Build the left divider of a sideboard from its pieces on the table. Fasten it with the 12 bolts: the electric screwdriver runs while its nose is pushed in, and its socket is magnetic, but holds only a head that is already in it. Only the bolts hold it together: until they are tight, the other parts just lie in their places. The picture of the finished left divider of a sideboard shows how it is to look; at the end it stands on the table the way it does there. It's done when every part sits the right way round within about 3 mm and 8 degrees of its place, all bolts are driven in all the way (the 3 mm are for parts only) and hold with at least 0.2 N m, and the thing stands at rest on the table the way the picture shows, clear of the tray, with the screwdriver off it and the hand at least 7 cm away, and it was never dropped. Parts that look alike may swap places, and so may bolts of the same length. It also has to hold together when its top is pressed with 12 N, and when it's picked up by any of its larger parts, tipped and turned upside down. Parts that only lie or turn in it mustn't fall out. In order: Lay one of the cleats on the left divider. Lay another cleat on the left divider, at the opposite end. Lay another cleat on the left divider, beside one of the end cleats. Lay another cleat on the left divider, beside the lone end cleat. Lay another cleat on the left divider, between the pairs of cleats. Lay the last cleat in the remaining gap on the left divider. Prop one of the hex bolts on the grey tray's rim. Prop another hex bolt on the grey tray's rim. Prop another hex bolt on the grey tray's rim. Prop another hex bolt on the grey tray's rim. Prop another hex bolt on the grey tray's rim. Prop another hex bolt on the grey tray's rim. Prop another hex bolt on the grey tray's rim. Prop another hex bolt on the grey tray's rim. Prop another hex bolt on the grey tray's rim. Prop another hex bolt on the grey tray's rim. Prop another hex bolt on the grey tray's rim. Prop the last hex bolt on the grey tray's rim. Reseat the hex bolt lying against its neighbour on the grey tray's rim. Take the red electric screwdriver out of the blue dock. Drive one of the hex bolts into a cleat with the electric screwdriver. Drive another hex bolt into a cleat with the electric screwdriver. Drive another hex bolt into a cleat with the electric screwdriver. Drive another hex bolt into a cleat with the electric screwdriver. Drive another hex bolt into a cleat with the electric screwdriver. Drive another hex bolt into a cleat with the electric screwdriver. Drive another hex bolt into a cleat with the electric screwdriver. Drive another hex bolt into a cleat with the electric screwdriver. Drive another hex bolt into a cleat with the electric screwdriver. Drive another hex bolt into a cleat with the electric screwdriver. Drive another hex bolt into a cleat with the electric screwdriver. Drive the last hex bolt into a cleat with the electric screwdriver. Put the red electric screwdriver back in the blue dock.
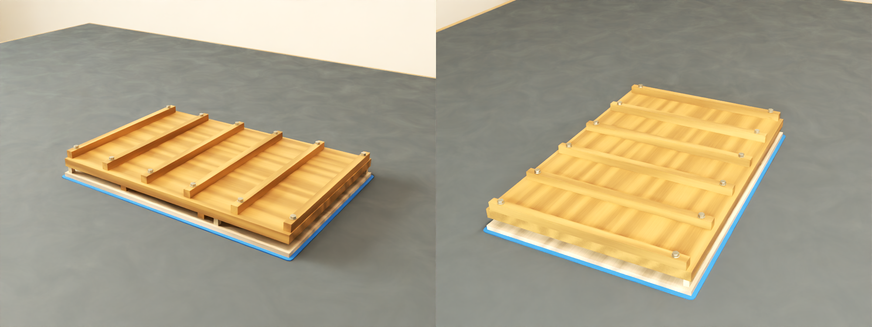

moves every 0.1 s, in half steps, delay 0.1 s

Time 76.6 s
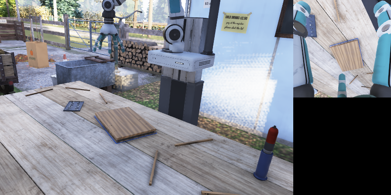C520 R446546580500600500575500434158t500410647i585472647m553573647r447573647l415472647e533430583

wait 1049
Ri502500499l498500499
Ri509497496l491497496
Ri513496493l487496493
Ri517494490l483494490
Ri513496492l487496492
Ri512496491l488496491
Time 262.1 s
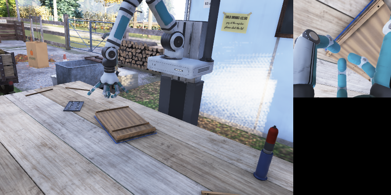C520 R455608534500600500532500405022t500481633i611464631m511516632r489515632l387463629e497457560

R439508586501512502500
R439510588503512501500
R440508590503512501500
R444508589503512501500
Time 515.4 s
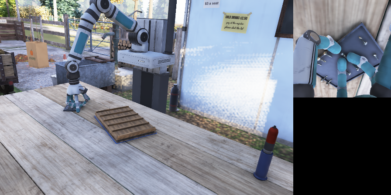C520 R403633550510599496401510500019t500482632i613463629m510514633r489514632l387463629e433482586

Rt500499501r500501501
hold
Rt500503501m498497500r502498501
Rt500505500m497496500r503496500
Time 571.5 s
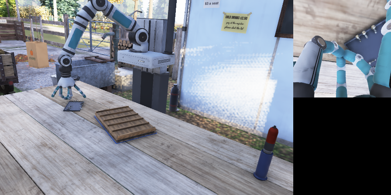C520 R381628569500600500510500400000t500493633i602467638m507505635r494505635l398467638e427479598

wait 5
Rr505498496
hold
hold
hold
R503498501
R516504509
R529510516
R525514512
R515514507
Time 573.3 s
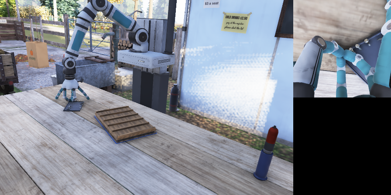C520 R386631571500600500510500400000t500493633i602467638m507505635r494505635l398467638e427479597

hold
hold
hold
hold
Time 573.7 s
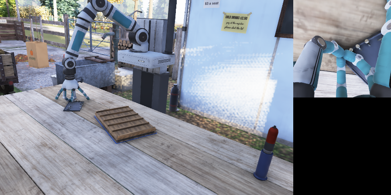C520 R386632571500600500510500400000t500493633i602467638m507505634r494505634l398467638e427480597

Rm494498497
Rm495498497r505498497
Rt500501500m498499499r502499499
Rt500499500m500500499r500500499
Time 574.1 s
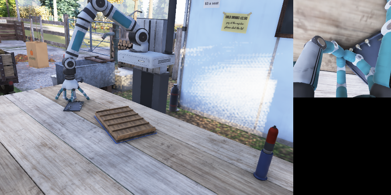C520 R386632571500600500510500400000t500493633i602467638m507505634r494505634l398467638e427480597

Rm501501500r499501500
hold
Rt500498500m501502500r499502500
Rt500497500m502503500r498503500
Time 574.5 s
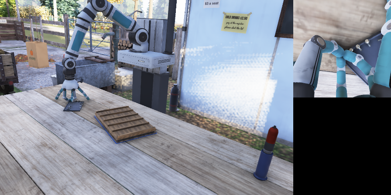C520 R385632571500600500510500400001t500492633i602467638m507505634r493505634l398467638e427480597

Rt500493500i503499498m504507500r496507500l498499498
Rt500491500i507498495m505511500r494511500l494498495
Rt500494500i508498493m505511500r495511500l492498494
Ri507498494m503508500r497509500l493498494
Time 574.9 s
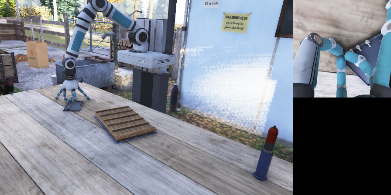C520 R386632571500600500510500400009t500488633i603466637m509509633r491509633l397466637e427480597

Rm500501500l494498495
Rm498498500
Ri504499496m498497500r500501500
Rr501499500
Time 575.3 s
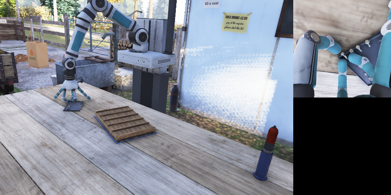C520 R386632571500600500510500400023t500483633i609465633m512516633r488518632l388464630e427480597

Ri504499496r501498500
Ri502499498r502496500
hold
Rr501497500
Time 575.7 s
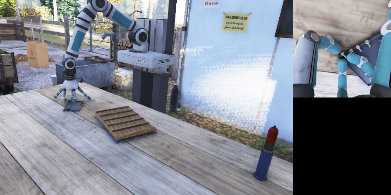C520 R386632571500600500510500400021t500483633i609465633m510515633r489517632l387463629e427480597

Ri504499496m500499500
hold
hold
Ri502499498
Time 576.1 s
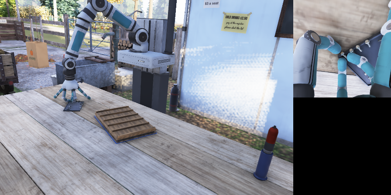C520 R386632571500600500510500400019t500483633i609465633m510514633r490514632l387463629e427480597

hold
hold
Ri504499496m499500500
hold
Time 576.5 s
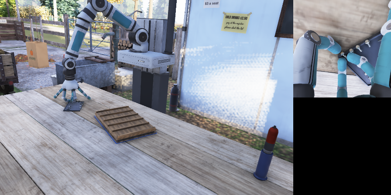C520 R386632571500600500510500400018t500483633i609465633m510514633r490514632l387463629e427480597

hold
Ri502499498
hold
hold
